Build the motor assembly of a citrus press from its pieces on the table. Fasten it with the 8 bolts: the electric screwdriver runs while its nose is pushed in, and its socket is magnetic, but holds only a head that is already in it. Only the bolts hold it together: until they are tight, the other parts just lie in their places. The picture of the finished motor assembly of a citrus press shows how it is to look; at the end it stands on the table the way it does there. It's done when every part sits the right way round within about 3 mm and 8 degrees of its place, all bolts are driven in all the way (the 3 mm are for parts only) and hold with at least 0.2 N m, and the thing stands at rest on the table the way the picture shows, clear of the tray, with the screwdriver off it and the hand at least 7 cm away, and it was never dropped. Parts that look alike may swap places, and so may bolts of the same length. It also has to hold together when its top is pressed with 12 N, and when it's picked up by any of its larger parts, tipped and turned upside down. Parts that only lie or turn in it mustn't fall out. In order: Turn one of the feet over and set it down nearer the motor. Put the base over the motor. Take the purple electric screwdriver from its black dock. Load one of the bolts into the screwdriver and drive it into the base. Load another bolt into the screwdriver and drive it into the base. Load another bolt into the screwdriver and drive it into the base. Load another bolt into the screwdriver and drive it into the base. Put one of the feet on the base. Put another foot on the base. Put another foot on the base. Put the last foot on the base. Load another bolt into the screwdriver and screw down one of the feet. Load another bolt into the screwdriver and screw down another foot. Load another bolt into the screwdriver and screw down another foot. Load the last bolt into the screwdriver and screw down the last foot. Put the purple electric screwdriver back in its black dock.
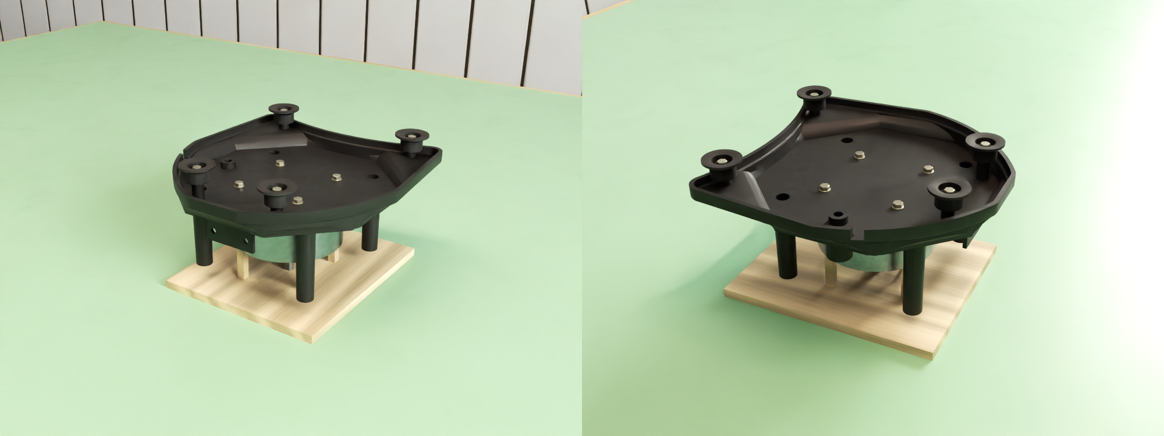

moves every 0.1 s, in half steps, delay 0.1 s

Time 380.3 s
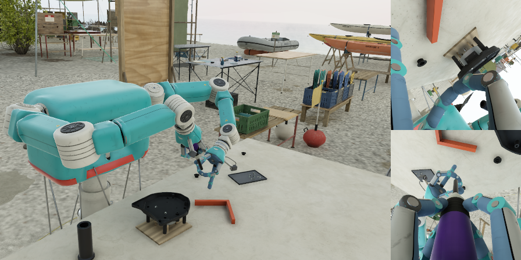C519 R503604511524578558416486553028t500478620i521500620m500519619r479500620e430575441 L513641536450557435579500439000t500505611i586500617m500494611r416500618e528578635

Ri466498475m498468476r536498472
Ri466498475m498468476r536498472
Ri466497475m498468476r536498472
Ri466497475m498468476r536498472
Ri466497475m498468476r536498472
Ri466497475m498468476r536498472
Ri466497475m498468476r536498472
Ri466497475m498468476r536498472
Ri466497475m498468476r536498472
Ri466497475m498468476r536498472
Ri466497475m498468476r536498472
Rt500524486i466497475m498468476r536498472
Ri466497475m498468476r536498472
Ri466497475m498468476r536498472
Ri466497475m498468476r536498472
Ri466497475m498468476r536498472
Ri466497475m498468476r535498472
Ri466497475m498468476r535498472
Ri466497475m498468476r536498472
Ri466497475m498468476r536498472
Ri466497475m498468477r535497472
Ri466497475m498468477r535497472
Ri466497474m498468476r535497472
Ri466497474m498468476r535497472
Ri466497474m498468476r535497472
Ri466497474m498468476r535497472
Ri466497474m498468476r535497472
Ri466497474m498468476r535497472
Ri466497474m498468476r535497472
Ri466497474m498468476r535497472
Ri466497474m498468476r535497472
Ri466497474m498468476r535497472
Ri466497474m498468476r535497472
Ri466497474m498468476r535497472
Ri466497474m498468476r535497472
Ri466497474m498468476r535497472
Ri466497474m498468476r535497472
Ri466497474m498468476r535497472
Ri466497474m498468476r535497472
